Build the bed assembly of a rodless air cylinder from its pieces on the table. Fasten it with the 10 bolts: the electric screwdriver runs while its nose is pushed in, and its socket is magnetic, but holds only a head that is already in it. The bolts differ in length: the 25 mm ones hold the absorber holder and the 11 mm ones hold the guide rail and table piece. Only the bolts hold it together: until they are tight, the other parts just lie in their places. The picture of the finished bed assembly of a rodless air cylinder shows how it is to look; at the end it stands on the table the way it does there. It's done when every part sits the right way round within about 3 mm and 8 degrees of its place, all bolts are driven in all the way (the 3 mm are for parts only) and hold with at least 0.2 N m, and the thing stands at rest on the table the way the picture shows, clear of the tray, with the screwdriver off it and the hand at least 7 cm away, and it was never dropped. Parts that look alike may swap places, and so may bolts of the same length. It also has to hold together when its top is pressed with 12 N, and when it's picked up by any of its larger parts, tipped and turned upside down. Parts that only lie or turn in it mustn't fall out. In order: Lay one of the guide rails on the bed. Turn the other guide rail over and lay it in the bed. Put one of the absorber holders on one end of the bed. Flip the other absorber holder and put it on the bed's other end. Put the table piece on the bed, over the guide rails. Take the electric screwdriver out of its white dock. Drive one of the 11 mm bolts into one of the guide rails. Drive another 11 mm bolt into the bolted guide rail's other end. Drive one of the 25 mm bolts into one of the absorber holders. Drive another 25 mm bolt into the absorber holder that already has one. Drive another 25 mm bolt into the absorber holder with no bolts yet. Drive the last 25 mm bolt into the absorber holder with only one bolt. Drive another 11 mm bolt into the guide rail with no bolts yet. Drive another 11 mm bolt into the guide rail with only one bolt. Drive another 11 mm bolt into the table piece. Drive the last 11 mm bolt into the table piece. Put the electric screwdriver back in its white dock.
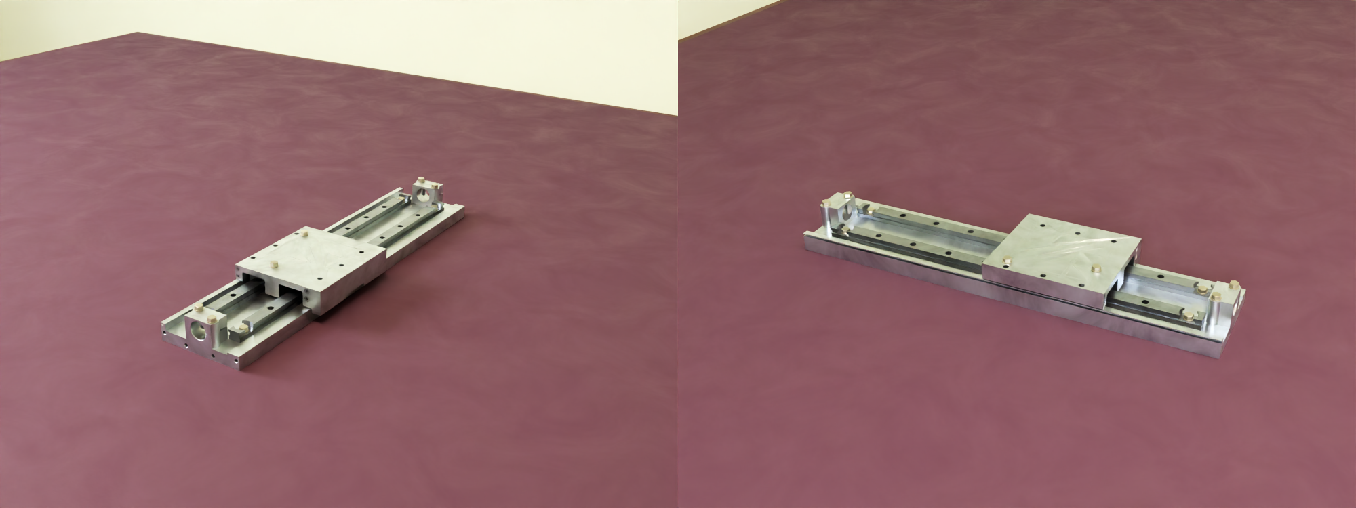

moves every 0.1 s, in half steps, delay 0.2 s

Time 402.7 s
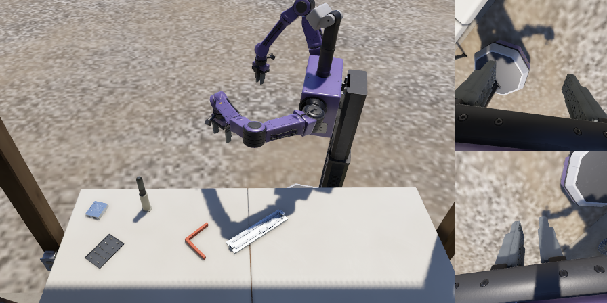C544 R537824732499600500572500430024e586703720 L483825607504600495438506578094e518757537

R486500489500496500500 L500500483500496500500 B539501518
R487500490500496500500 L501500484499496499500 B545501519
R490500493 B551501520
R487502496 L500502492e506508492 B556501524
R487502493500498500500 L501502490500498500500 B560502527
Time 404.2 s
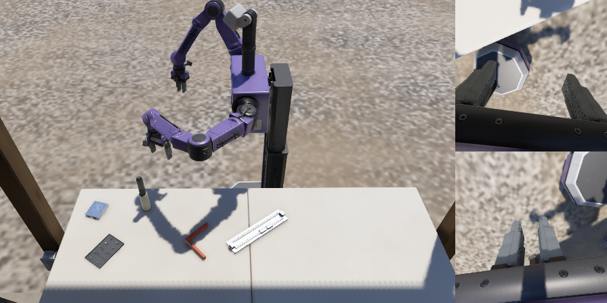C544 R414824709499600499591501459024e467704716 L406825574506600496415507552094e461758518

R501500501 L499500501 B578503533
B577502532
R506498503 L500500503 B574502531
B571502531
B568502531
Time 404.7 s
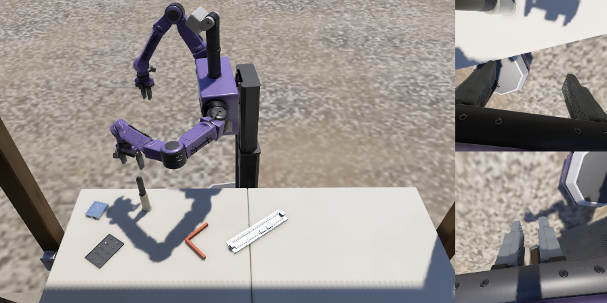C544 R367824693499600499595500469024e419704705 L375825557506600497410507542094e436758508

R504498501 L500500503500502500500 B565502528
R504498504500502500500 L499500504 B560502526
R504498507 L497498506 B556502524
R507498510500504500500 L496498507500502500500 B551501521
R509498511 L494498508500504500500 B545501519
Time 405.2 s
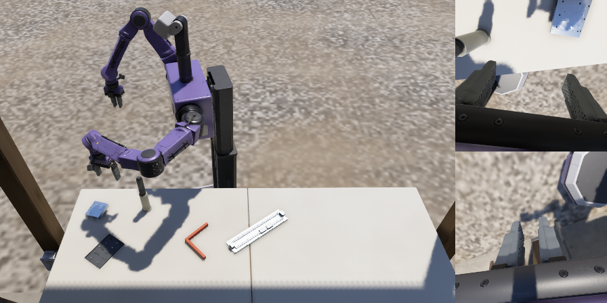C544 R331825674500600499598500478024e382704692 L351826541507600498406507534094e417758498

R507500513500504500500 L492498511 B539501516
R507500513 L496498510 B533501515
R509498511 L496498510500502503500 B527501511
R507498513499502501500 L493498510500504503500 B521501508
R509498514499504501500 L493498513 B514501505
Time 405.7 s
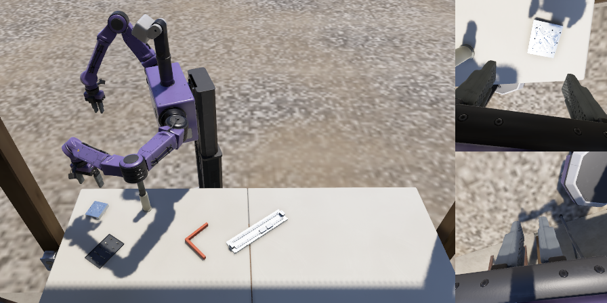C544 R311825664500600499598500482024e360704683 L336825531507600498405507530094e404757492

R509500517 L492498514500504500500 B507500503
R510500516500504500500 L493498513
R509498511 L496498510500502500500
hold
hold
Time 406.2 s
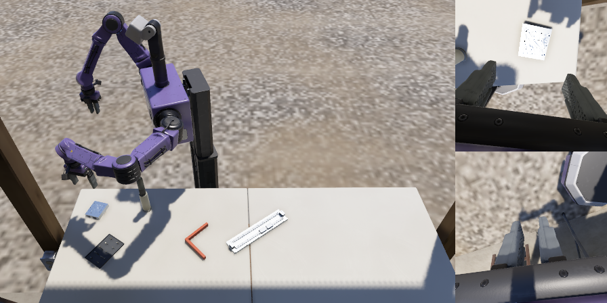C544 R309825665499600499598500480024e358703683 L331825532506600498405507531094e399757492

R499500501 L497500500
hold
R501500504
L500498503500502500500
R501500504500502500500 L497500503
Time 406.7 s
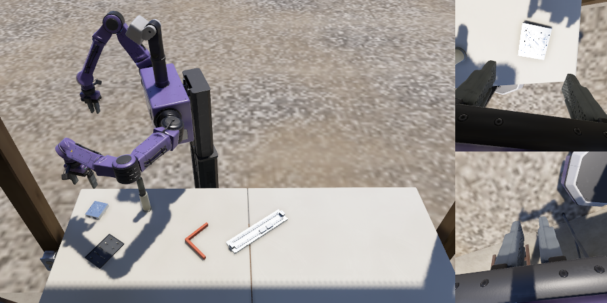C544 R309824665499600499598500481024e358703683 L331825532506600498405507531094e399757492

L497500503
hold
hold
hold
hold
hold
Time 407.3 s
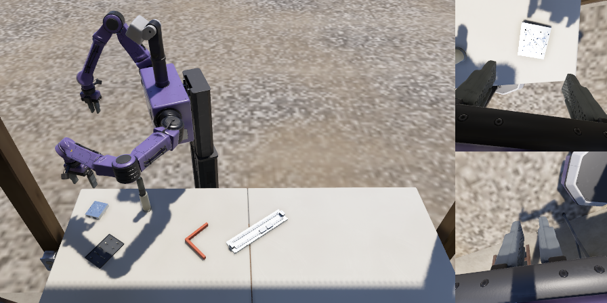C544 R309824665499600499598500480024e358703683 L331825532506600498406507532094e399757492

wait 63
L501512499
L501530499
L503558497
L503584497
L503604497e492548503
Re500500500 L501612496
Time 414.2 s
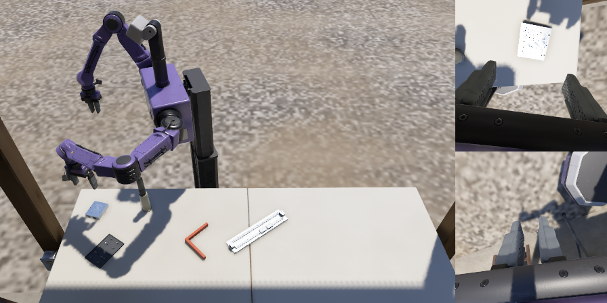C544 R309824665499600499598500480024e358703683 L331830532506600498406507532094e398760492

L503612497e489556506
Re492492497 L503608497500498500500
L503600497e492552509
L500578497
L500554497
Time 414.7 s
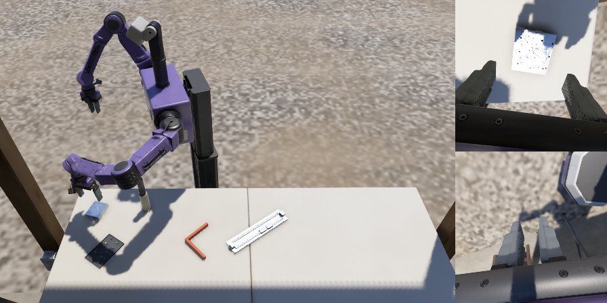C544 R309824666499600499598500480024e358703683 L332853531507600498406508532094e395769493

L501528499
hold
hold
L500500500
hold
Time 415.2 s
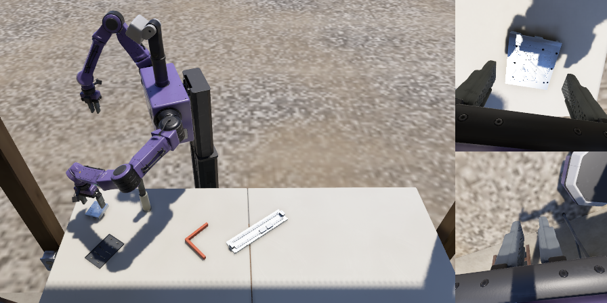C544 R309825665499600499598500480024e357703683 L332861531507600498405507531094e395773494

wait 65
L500504500
L501524499
L503546497
L506554497
L504546499
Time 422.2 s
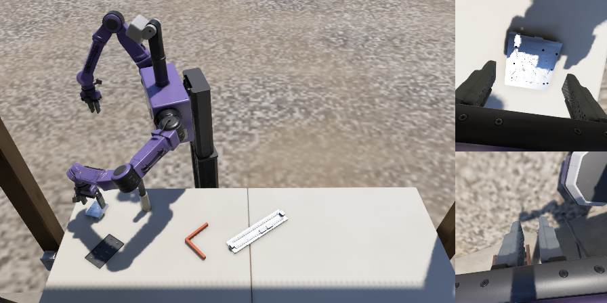C544 R309824666499600499598500480024e357703683 L332864531507600498405507531094e394774495

L501530499
L503520500
L501512501
L501508501
L500506500
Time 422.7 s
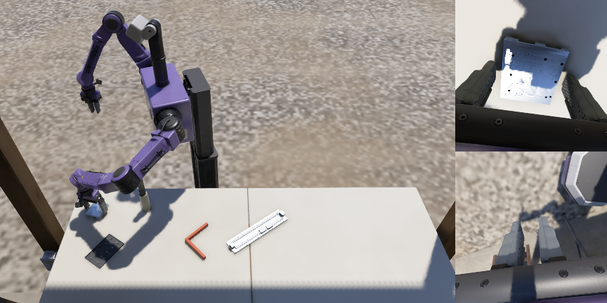C544 R309824665499600499598500480024e357703683 L332871531507600498405507531094e393777496

Le504508499
hold
hold
hold
hold
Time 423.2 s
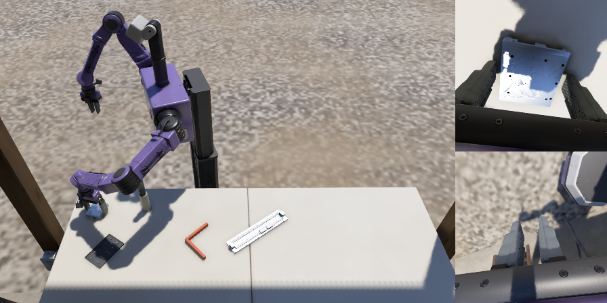C544 R309824665499600499598500480024e357703683 L332872530507600498405507531094e394778496

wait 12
L500500500500500500460
L500500500500500500460
L500500500500500500460
L500500500500500500490
L500500500500500500490
L500500500500500500490
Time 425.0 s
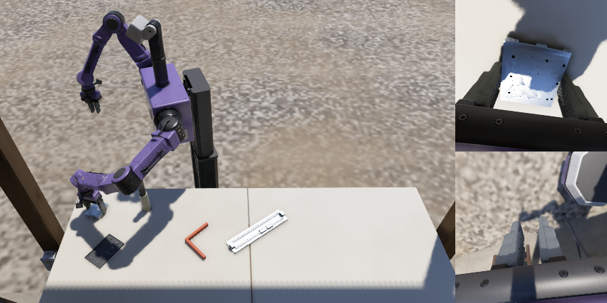C544 R309824665499600499598500480024e357703683 L332872530507600498405507531076e394778496

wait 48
L500490500
L500472500
L499444499
L500418500
L503400494500496500500e521456482
Re501502501 L510394487500490500500
L525408466499476501500
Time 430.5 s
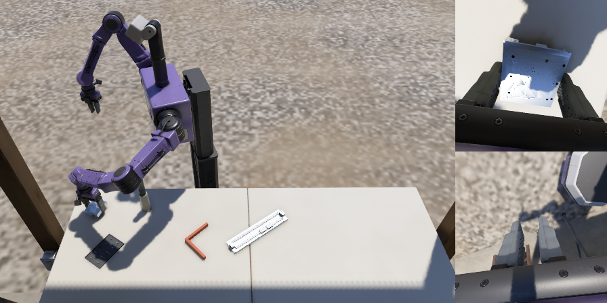C544 R309824665499600499598500480024e357703683 L332863530506600498405507531076e396773494

L544434442497456503500
L559460421497440503500
L568480407497430503500
L572492402497426503500
L573498401497424503500
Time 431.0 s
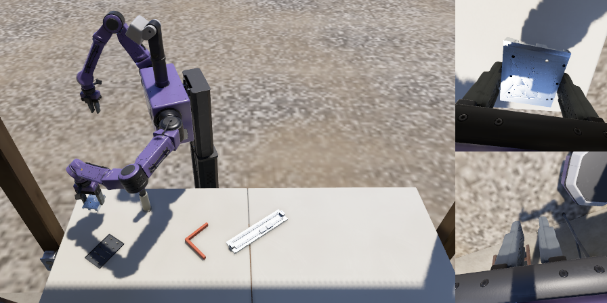C544 R309824665499600499598500480024e358703683 L339848521505600498400505507076e410766486

L573500401497424503500
L573500401499424504500
L573498401499426504500
L573498401499426504500
L572498402499428504500
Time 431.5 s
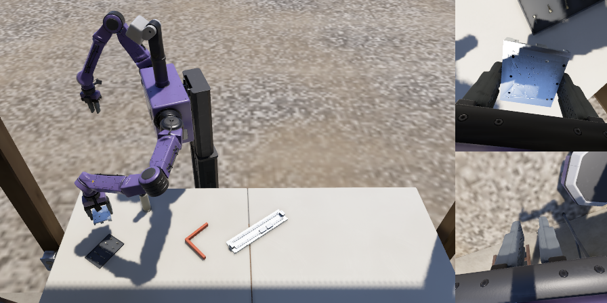C544 R309824665499600499598500480024e358703683 L353848501503600499410502456076e431765482

L569500405500430503500
L561500419500438503500
L548500435499450501500
L531500458499466501500
L517500477
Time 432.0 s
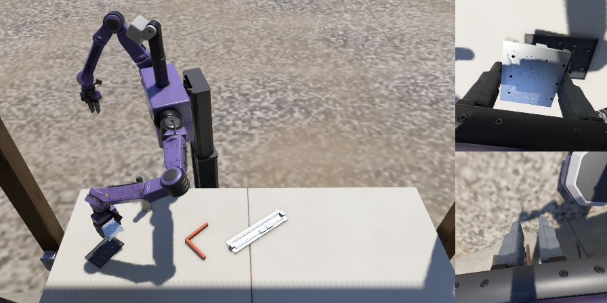C544 R309824665499600499598500480024e358703683 L367848483500600500441500419076e448767484

L506498492
hold
hold
hold
hold
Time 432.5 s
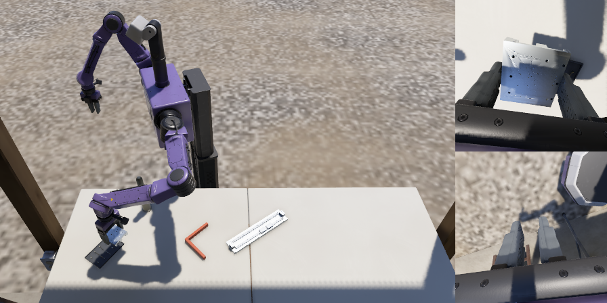C544 R309824665499600499598500480024e358703683 L370848478500600499450499413076e450767484

R500500500 L503500500 B500500502
R497500494500498500500 L507500499 B500500508
R494500486500496500500 L518500493500496500500 B500500517
R490500470500494500500 L534500486500494500500 B500500528
R487498459500492500500 L547500482500490500500 B500500537
R489498452500490500500 L557500480500490500500 B500500546
R490498451500488500500 L557498483500488500500 B500500553
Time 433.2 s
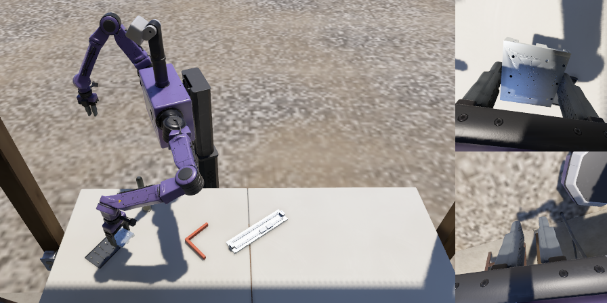C544 R305825654500600499599500489024e352704676 L384848473500600499458499409076e463768487

R493500453500488500500 L555498487501490499500e545500523 B500500561
R496500456500490500500 L552498490501490499500 B500500568
R497500458499492501500 L551500494500490500500 B500500574
R499500462499492501500 L545500497500492500500 B500500579
R503500466499492501500 L541500501500492500500 B500500583
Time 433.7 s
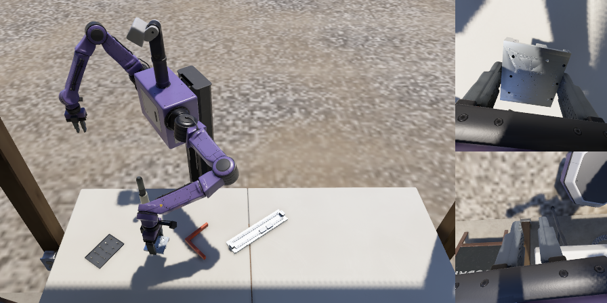C544 R300825616500600499598500518024e339705653 L427848466500600499486499401076e499769504

R504498473500492500500 L534498503500494500500 B500500586
R504500479 L528498506500494500500 B500500588
R504500484500496500500 L521498504 B500500589
R503500489 L516498504e507494510 B500500589
B500500588
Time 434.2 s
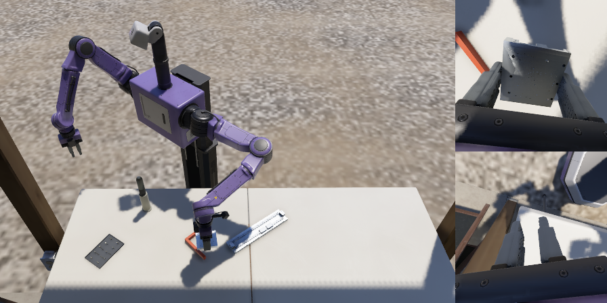C544 R309825572500600499586500550024e334705621 L479848474500600499521499402076e533770535

L501498501 B500500586
R499498504 L494498500 B500500583
R494500508500502500500 L487498496 B500500578
R489500514500504500500 L482498490500502500500 B500500573
R484500518500506500500 L477498486500506500500 B500500567
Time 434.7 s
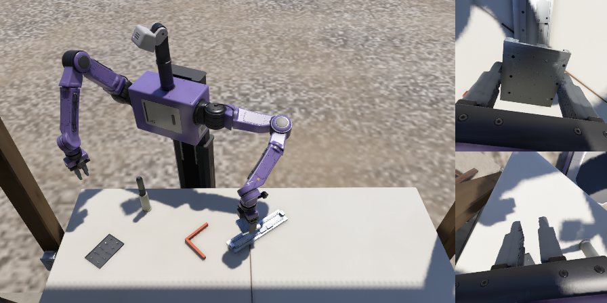C544 R328824539500600499568500574024e338706593 L520848495501600499548499412076e553769569

R480500523500506500500 L475498480 B500500560
R477500525500506500500 L470498476500508500500 B500500552
R472500528500508500500 L466498472500508500500 B500500544
R469500528500510500500 L462498468500510500500 B500500536
R466500531500510500500 L460498463500510500500 B500500526
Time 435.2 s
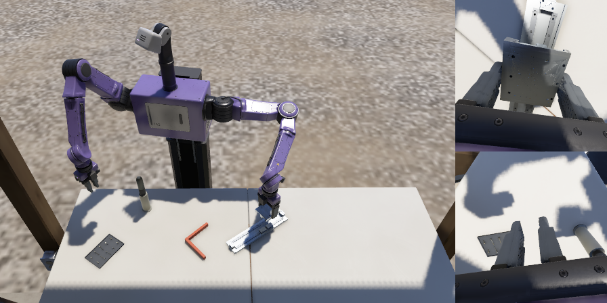C544 R342824524500600499555500584024e343705578 L539848511500600500562499421076e561769588

R466502534500510500500 L458498460500510500500 B500500516
R462500535500512500500 L456498456499512499500 B500500507
R463500534500512500500 L456498459499510499500
R468500530500510500500 L462498465499510499500
R477500523 L472498475
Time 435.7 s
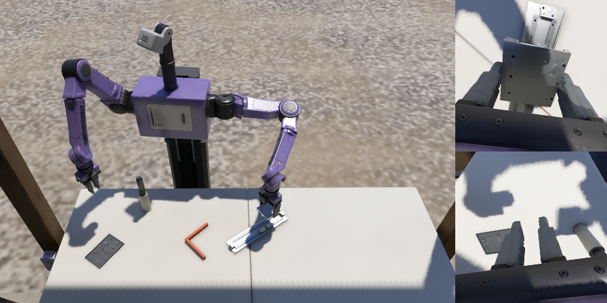C544 R341824525500600499557501582024e343703578 L536848509501600500560499420076e562767585

R484500516500504500500 L484498484500504500500
L493500493
R497500503
hold
hold
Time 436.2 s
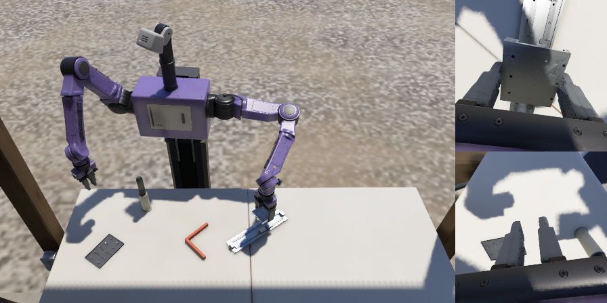C544 R337824528501600499559501580024e342703580 L533848505501600500558499418076e561767580

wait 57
L500506500
L500526500
L500548500
L500572500
L500580500
L500576500
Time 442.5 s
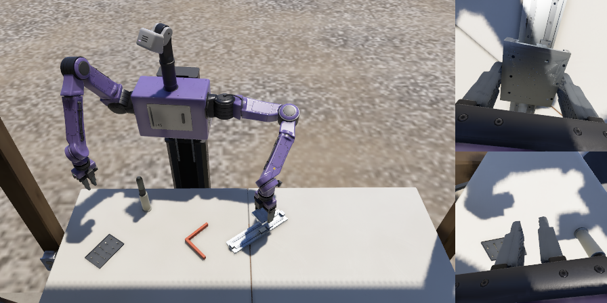C544 R337824528501600499559501580024e342703580 L533852505501600500558499418076e560767578

L501558501
L501534501
hold
hold
hold
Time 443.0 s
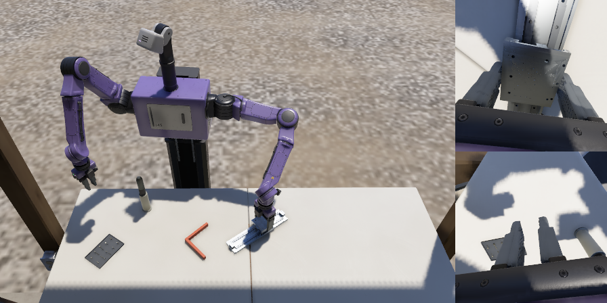C544 R337825528500600499559501580024e342703580 L533865505501600500558499418076e559768574

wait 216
L500502500
L497506500
L497510500501500501500
L496512499
L499512499
L499512499499500501500
